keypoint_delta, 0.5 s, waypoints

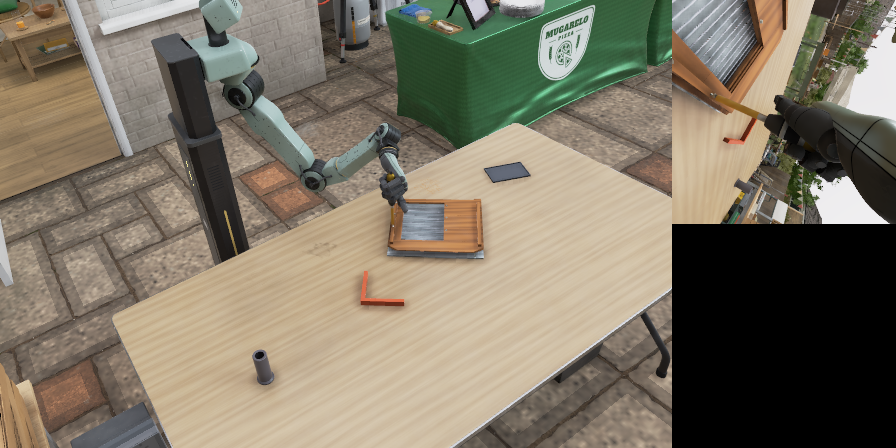R 25 1148 1513, -63 36 -69, 75 7 -66, 0, tips 80 114 95, 28 39 86, 7 37 70, -15 36 61. Base. Camera 1331, -6 63 78, 100 10 0

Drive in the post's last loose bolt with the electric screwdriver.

R499506500497500503504501497t499500501i500500496m500502499r500503498
